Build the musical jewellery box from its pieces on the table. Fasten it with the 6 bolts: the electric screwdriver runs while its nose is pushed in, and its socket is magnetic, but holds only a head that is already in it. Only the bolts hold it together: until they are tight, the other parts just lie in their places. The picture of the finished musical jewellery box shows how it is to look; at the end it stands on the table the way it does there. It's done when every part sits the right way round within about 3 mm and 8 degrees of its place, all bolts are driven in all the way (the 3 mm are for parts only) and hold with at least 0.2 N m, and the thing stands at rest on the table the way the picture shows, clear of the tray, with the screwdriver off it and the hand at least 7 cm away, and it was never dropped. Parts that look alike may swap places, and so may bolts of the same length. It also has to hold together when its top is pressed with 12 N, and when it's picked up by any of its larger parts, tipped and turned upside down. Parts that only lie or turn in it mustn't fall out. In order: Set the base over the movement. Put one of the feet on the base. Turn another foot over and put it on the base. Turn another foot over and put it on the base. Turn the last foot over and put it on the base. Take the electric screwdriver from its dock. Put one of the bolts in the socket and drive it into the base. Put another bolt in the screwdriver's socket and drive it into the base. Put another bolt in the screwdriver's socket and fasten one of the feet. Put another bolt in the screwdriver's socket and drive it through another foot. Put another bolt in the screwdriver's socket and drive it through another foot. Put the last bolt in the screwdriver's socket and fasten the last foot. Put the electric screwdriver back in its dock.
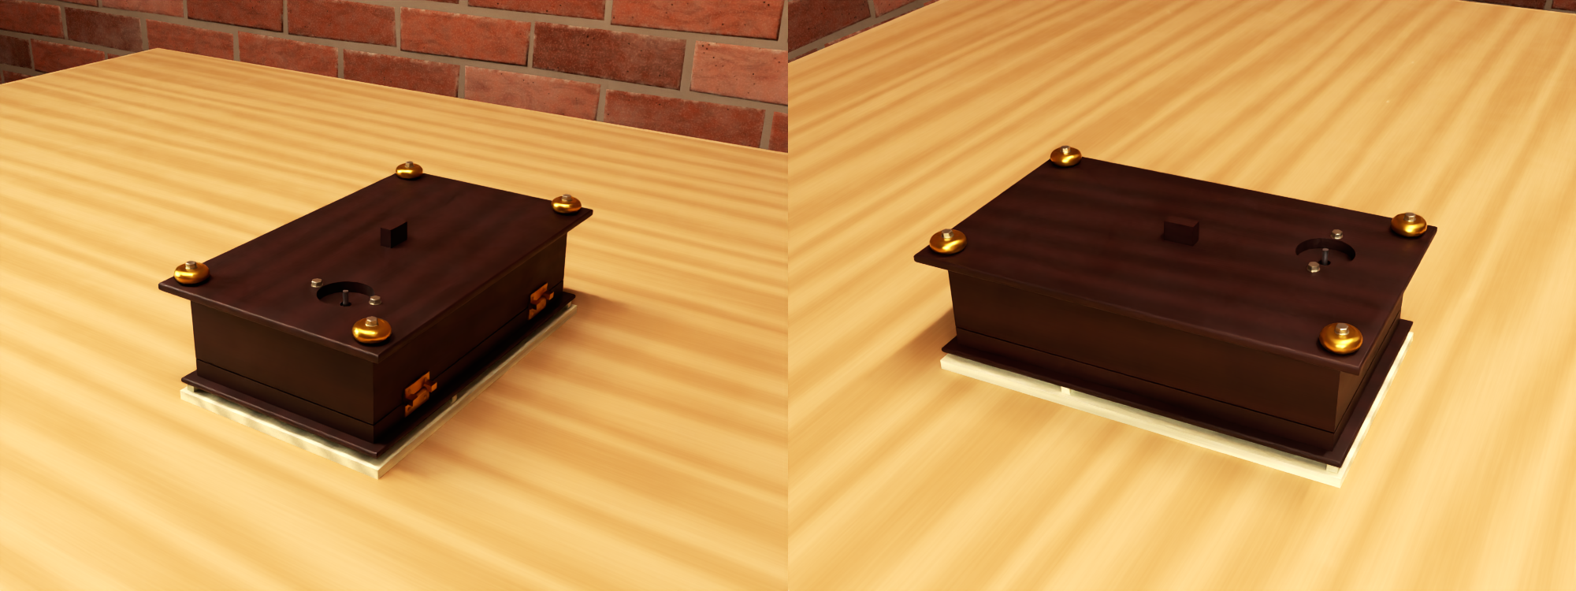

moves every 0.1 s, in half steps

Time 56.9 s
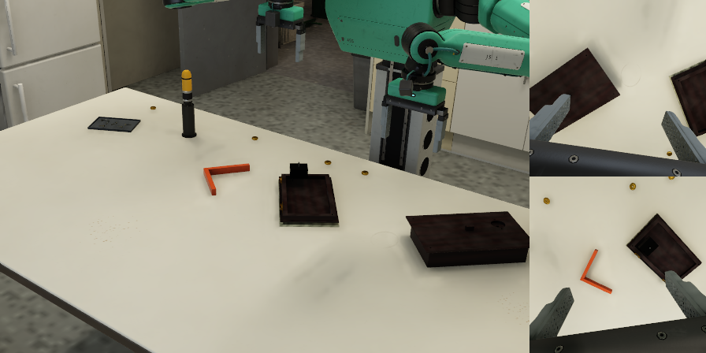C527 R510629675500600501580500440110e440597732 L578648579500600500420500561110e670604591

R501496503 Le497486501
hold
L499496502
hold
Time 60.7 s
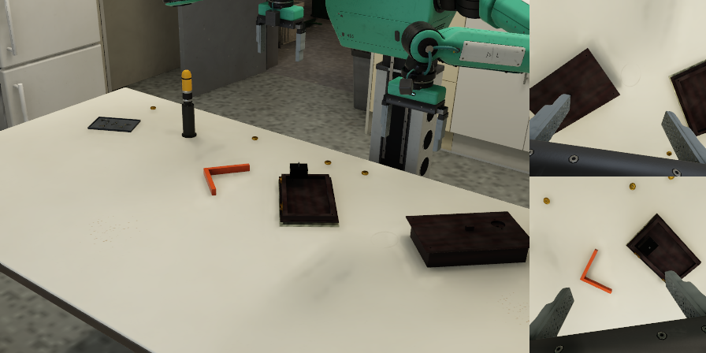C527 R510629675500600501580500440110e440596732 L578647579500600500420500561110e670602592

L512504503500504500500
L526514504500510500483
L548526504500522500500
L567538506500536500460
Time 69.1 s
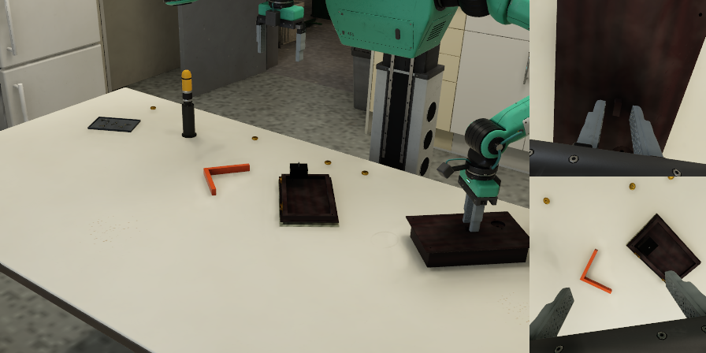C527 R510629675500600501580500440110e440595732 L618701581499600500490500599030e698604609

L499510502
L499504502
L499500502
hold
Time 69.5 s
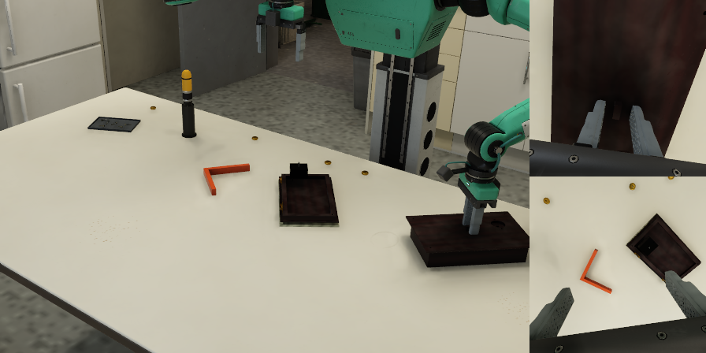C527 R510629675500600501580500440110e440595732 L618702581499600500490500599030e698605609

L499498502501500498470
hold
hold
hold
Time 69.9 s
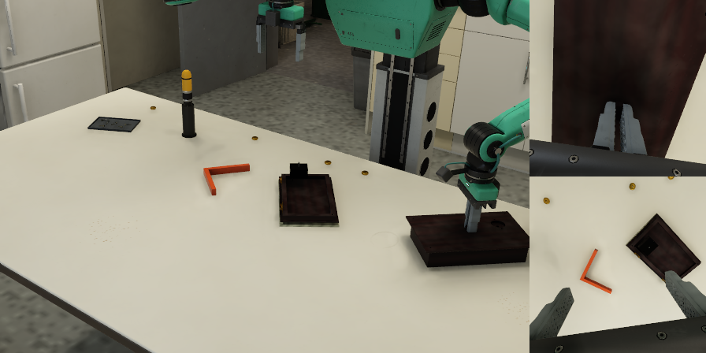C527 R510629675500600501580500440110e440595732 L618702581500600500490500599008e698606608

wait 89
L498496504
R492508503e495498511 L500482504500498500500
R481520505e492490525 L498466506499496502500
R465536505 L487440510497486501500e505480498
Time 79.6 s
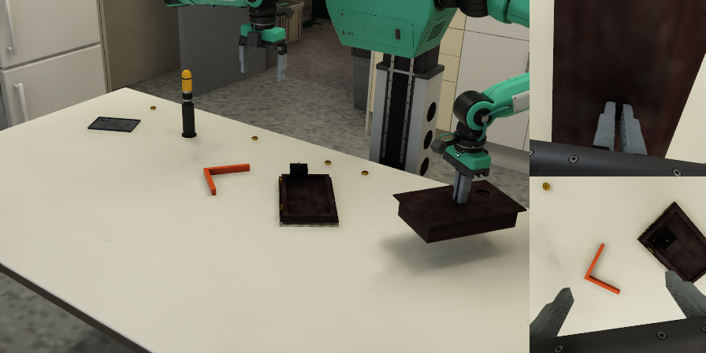C527 R497644675500600501580500440110e438599746 L610684587500600500464500593008e697601607

R441570502 L425456545500444500500
R443572503 L425464547500442500500
R444574501 L426468550500440500500
R450568501 L426470550499438502500
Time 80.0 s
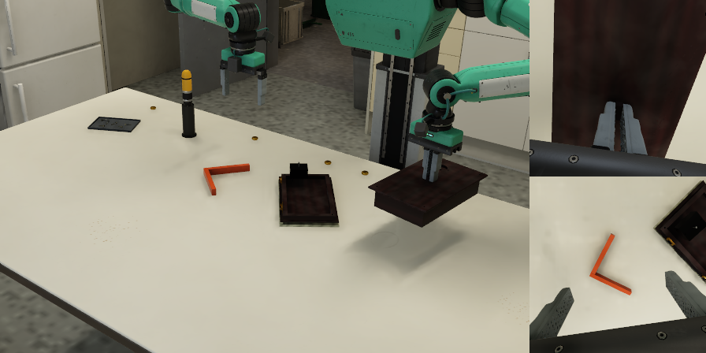C527 R484661675501600501580500440110e438605755 L593676597500600500427500568008e685607600

R457558504e505526524 L424476549499438502500
R470546505 L421482550499442502500
R481536503 L421486552500446500500
R490520503 L422492554500452500500
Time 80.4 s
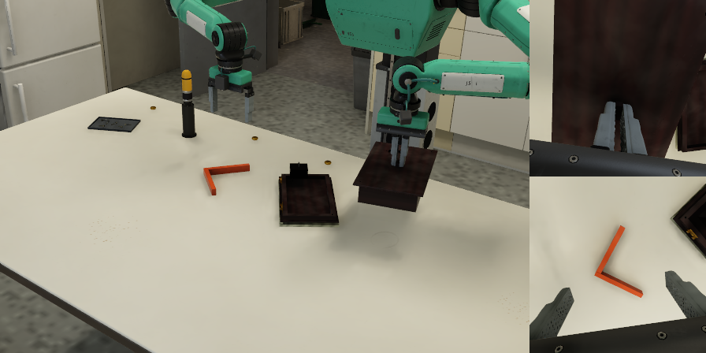C527 R477672675500600501580500440110e438610759 L576673607500600499404500529008e669615595

R497506501 L422498554499458502500
L425506551501468503500
L429510547502476501500
L444512536500488500500
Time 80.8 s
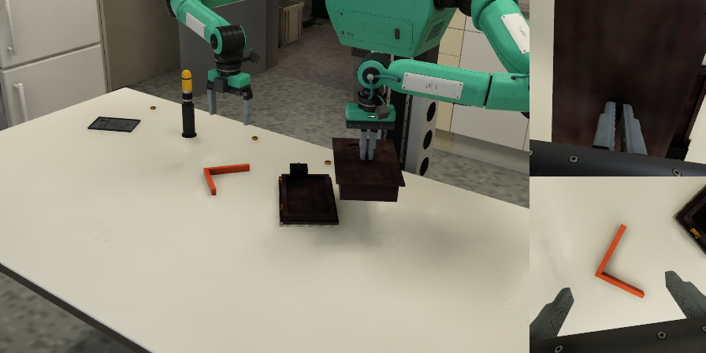C527 R476673675500600501580500440110e439610760 L560675618499600500400499503008e649624593

L462512523
L482508512499500502500
hold
hold
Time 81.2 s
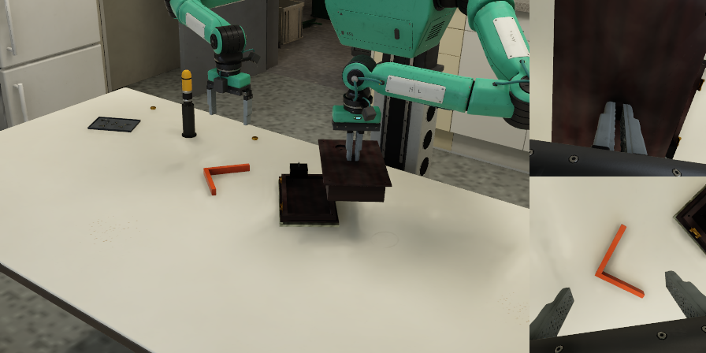C527 R476673675500600501580500440110e439610760 L554677621499600499400499502008e643627594

hold
hold
hold
L502496501500498500500
Le495494496
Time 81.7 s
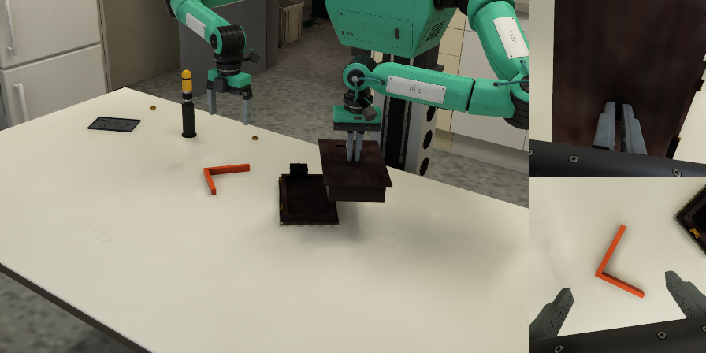C527 R476673675500600501580500440110e439610760 L554677621499600500400499501007e643627594

hold
hold
hold
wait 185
R503498503 L501494503
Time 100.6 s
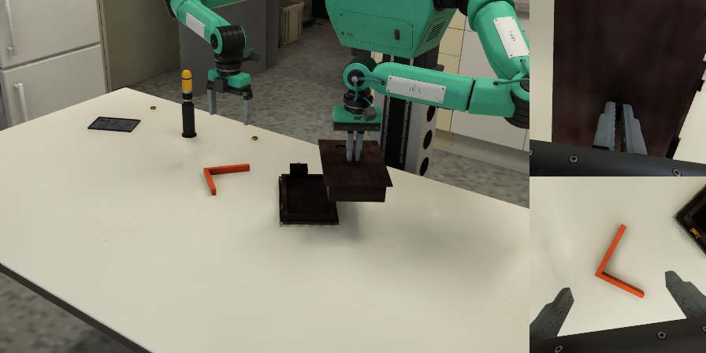C527 R476673675500600501580500440110e439610760 L554677621499600500400499501007e643627593

R506504517500502500500 L488494508
R510512534500504500500 L472494517
R515522558500506500500 L453494530
R518530578500510500476 L439494538
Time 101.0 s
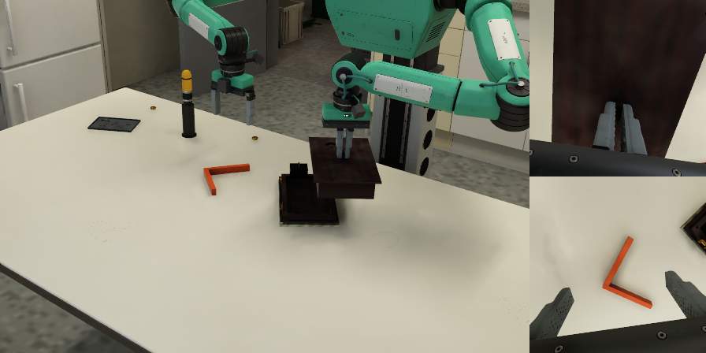C527 R479677684500600501578500437110e439611766 L546677626499600500400499501007e636629594

R522536589500512500500 L431498541
R525542592500516500461 L431504543500500500500
R525542592500518500500 L437512539e420512517
R524540594500520500474 L443518533500500500500
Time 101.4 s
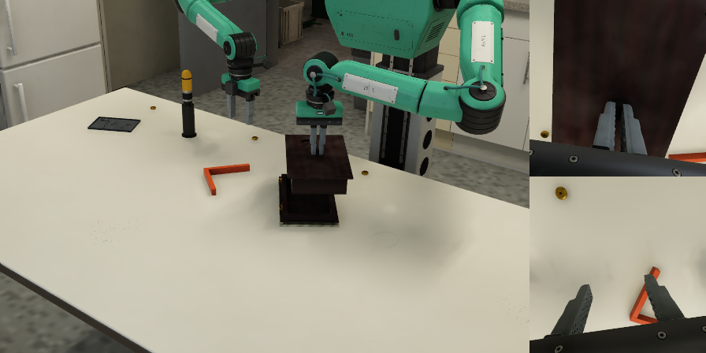C527 R484686704500600500569500428052e441611782 L531680634500600500400500501007e618632597

R526542595500520500500 L466524521
R526544595500518500490 L489528511
R526546590500516500500 L502530501
R525548586500514500500 L503528497
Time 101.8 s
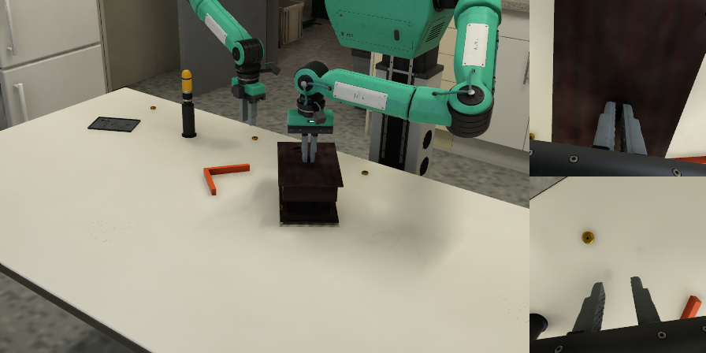C527 R489696724500600500559500419031e446608798 L528686636500600500400500501007e614635600

R523552581500510500500 L504526500
R523554572500508500500 L506524502
R518548551 L504514502
R512536529500502500500e501506498
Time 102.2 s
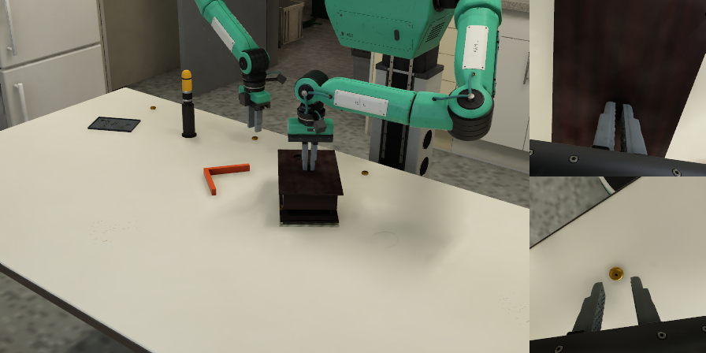C527 R493707738500600500555500416031e449607806 L528691636500600500400500501007e615638601

R506520511
hold
hold
hold
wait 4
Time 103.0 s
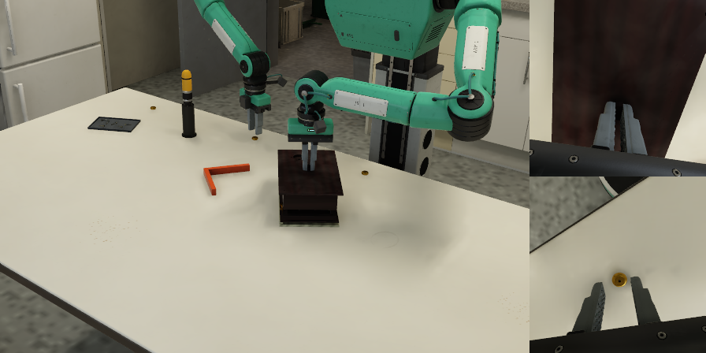C527 R493709738500600500554500416031e449607805 L528691636500600500400500501007e615638601

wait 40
L503498499
L503502499e497494501
L503506499
L502506501
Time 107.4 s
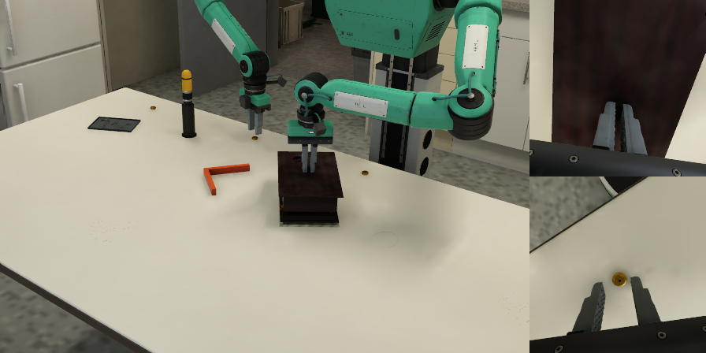C527 R493709738500600500554500416031e449607805 L528693636500600500400500501007e615638601

L502506501
L502506501
L502506501
L502504501
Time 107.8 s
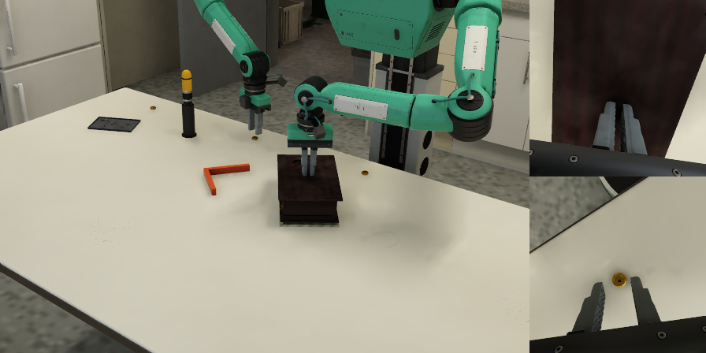C527 R493709738500600500554500416031e449607805 L528695636500600500400500501008e615639602

hold
hold
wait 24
R503508499
R502520496
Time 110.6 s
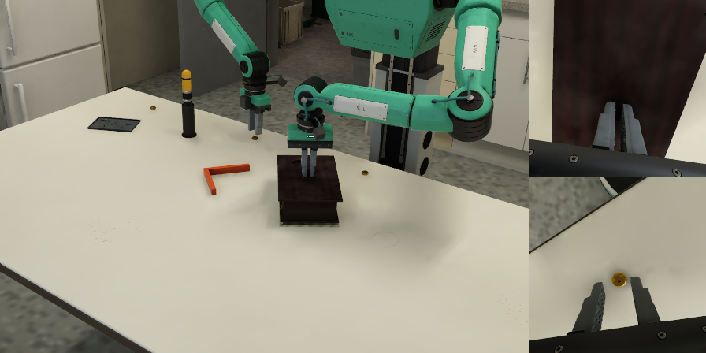C527 R493710738500600500554500416031e449607805 L528695636500600500400500501007e615639602

R503522497 L502498501
R502518501
R501512503
R502510501
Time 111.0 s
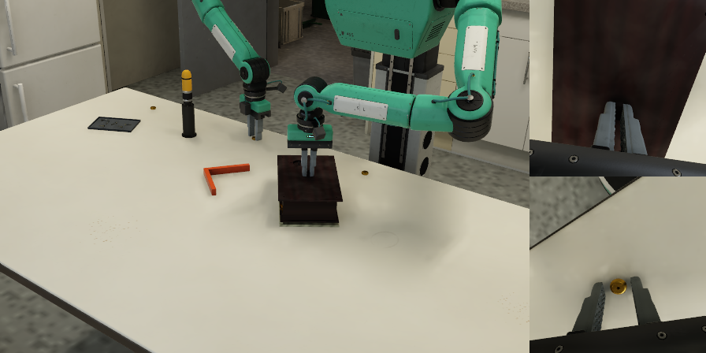C527 R493714738500600500554500416031e449610803 L528695636500600500400500501008e615639602

hold
R502500501
R502498501500500500468 L502500501500500500525
R502498501
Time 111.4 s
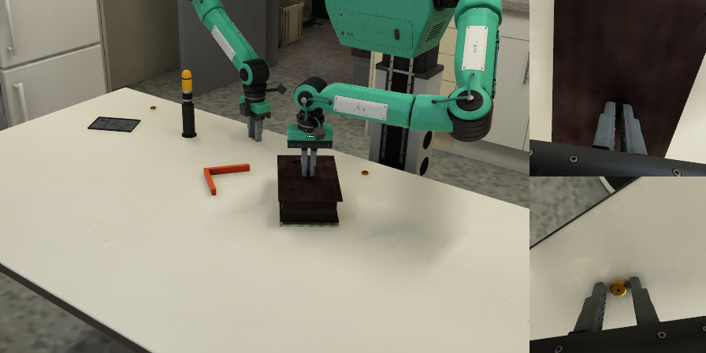C527 R493715738501600500554500416019e449611803 L528695636500600500400500501009e615639602

hold
hold
hold
L504498500
hold
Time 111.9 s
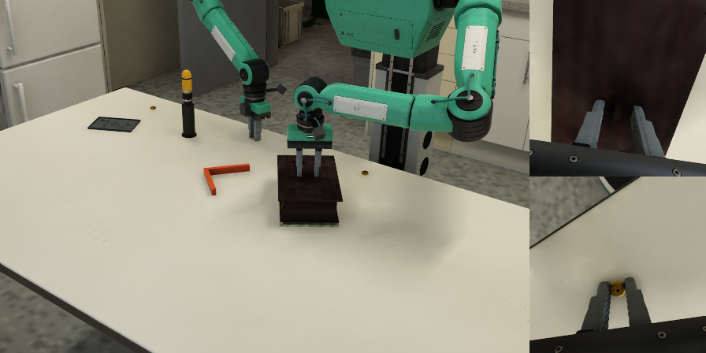C527 R493715738501600500554500416019e449611803 L528696636500600500400500501032e615639602

hold
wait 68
L502498501
R503486499 L502484501
R502470494 L502466501
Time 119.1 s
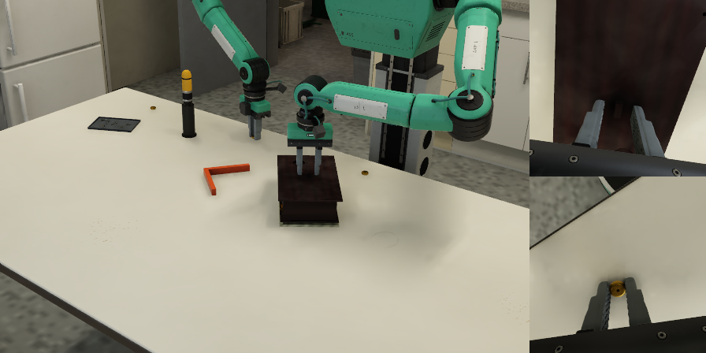C527 R493714738501600500554500416019e449610803 L528694636500600500400500501032e615639602

R511460474499496502500 L511446509506500500500
R521456448500494500500 L523434522514498502500
R526456426502492501500 L544440542521498502500e531492489
R527460414502488501500 L561456562526498500500
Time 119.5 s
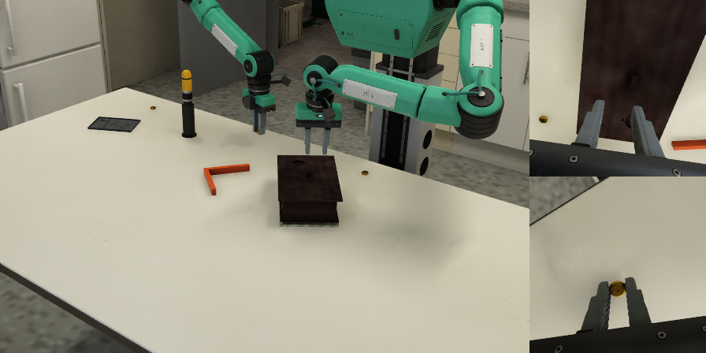C527 R497704725500600500559500419019e447613797 L535681643499599511400499500032e619636599

R527460407500486500500 L571480574532498500500
R525460407500484500500 L574500578536498502500
R529460404499482502500 L577516575540496501500
R531462403499482502500 L579526571543496500500e595532521
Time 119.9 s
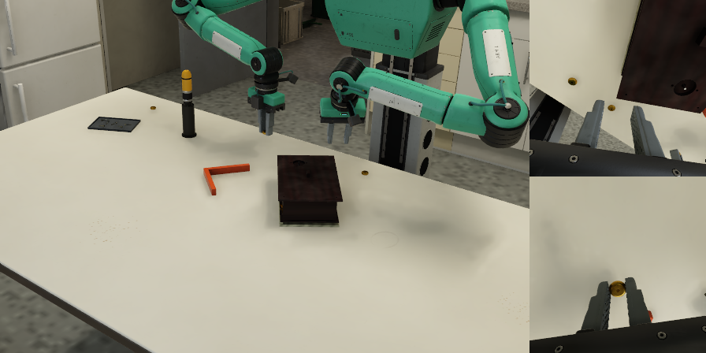C527 R502696704500600500569500427019e444622776 L551682659498592538400499497032e634643601

R530466400500482500500 L577532570543498500500
R526470400500484500500 L573538569540498501500
R524476404498486499500 L567548564534498501500
R525482407498488499500 L558558558530498501500
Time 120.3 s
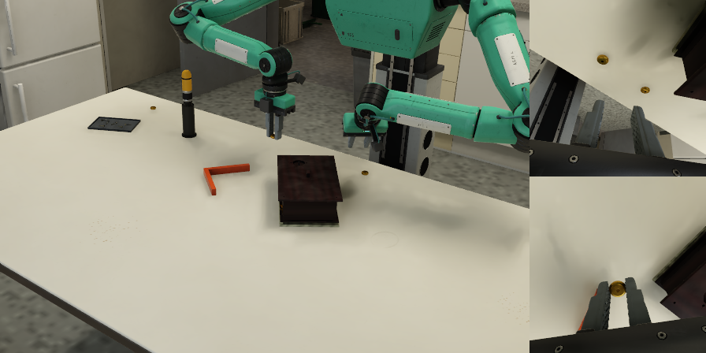C527 R507691685500600501576500435019e444626753 L564690671497580560400499496032e654649608

R526484411500490500500 L547566549523498501500
R525486417499492502500 L537572537518498499500
R519494437 L522562524
R513506458498498499500 L510546513
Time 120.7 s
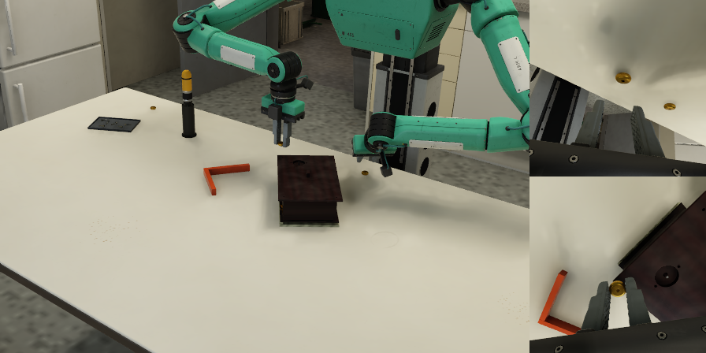C527 R512689666499600501580501440019e448628735 L572705679496571570400500494032e663654615

R506506479 L502524505500500500500
L499508502
hold
hold
R501500503
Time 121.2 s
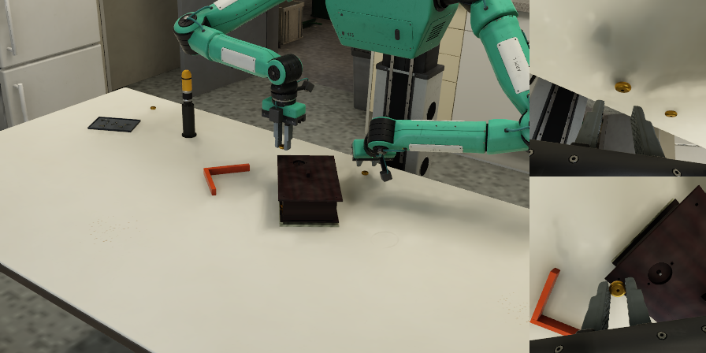C527 R513689664500600500580500440019e449629732 L572708680496571571400500494032e663655616

hold
hold
hold
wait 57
R502510501 L499508502
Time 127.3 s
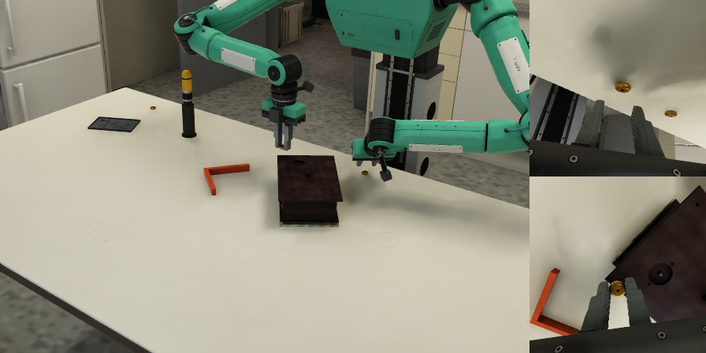C527 R513690665500600500580500440019e449629732 L572708680496571571400500494032e663655616

R503522499 L498518499
R501524498 L498520499
R500518500 L499518502
R500514500 L501512503
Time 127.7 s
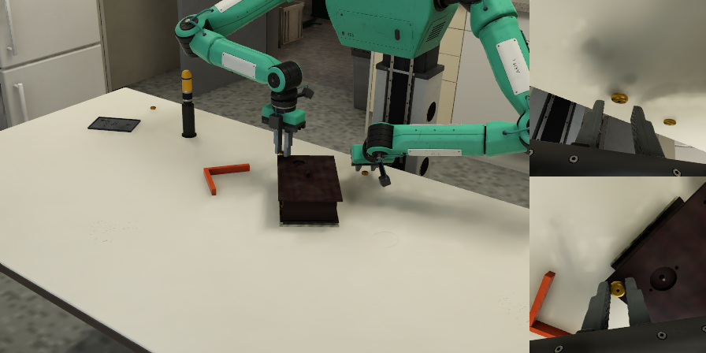C527 R513694664500600500580500440019e450631733 L572712679496571571400500495032e662656617

R502510501 L502508501
hold
L502502501
R501500503500500500514 L502500501500500500467
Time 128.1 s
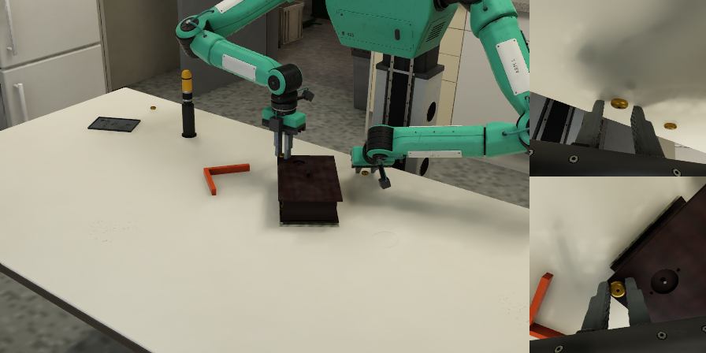C527 R513696664500600500580500440019e451632732 L572713679496571571400500495032e662656618

R501500503500500500513
L499498502
hold
hold
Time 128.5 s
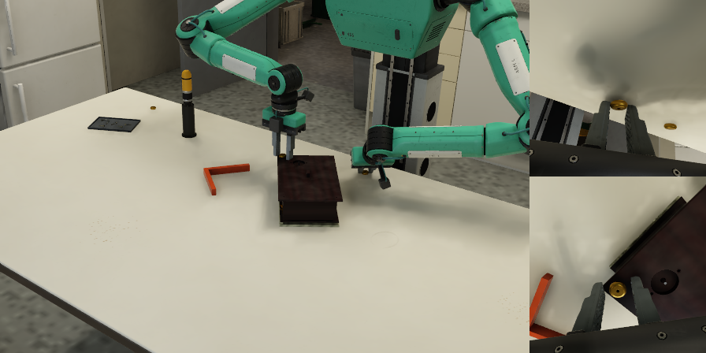C527 R513696664500600500580500440032e451632733 L572713679496571571400500495019e662656618

hold
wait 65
R500486500 L502488501498502504500
R501470498498500499500 L502472501500506506500
R505446493489504489500 L499458497499518519500
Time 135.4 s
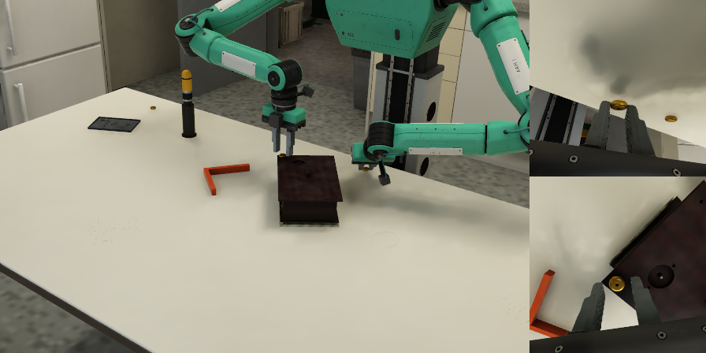C527 R513691663501600499580498440032e450631732 L572709679496571570400496498019e663655617

R510426487477508478504 L493452495499534534500
R514418477464510466500 L489454491498544542500
R518420471459510457500 L486458486497546544500
R521422463457510452500 L485464483498548547500
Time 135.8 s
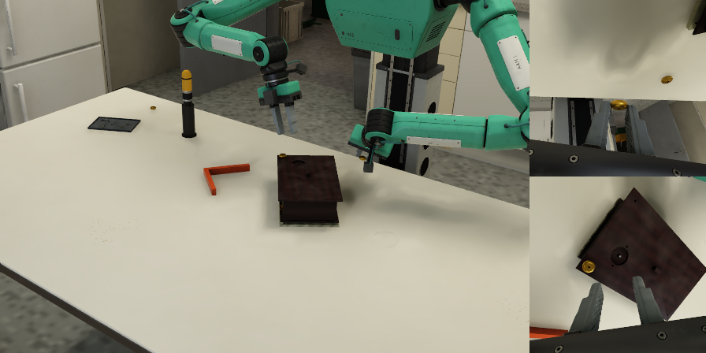C527 R516674658526592472570462439036e446627745 L569700676496571570411465530019e661652613

R526422459456512450500 L486470481498548547500
R530424452459510453500 L486476481498548547500e483486482
R535428445465508458503 L485478483497548549500
R533450451477506471500 L485480483497548549500
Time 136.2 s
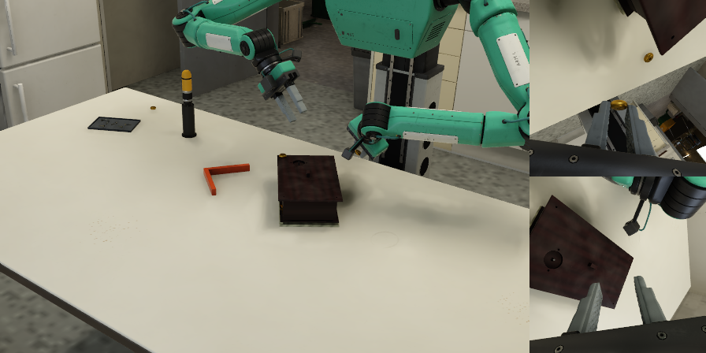C527 R522659647550568447547427450039e446630755 L566695672496571571446439558019e658649610

R527480466488502487495 L486482481498548547500
R518496482 L488482482496546546500
R509500495499500497500 L487480484496546548500
L485482485497548549500
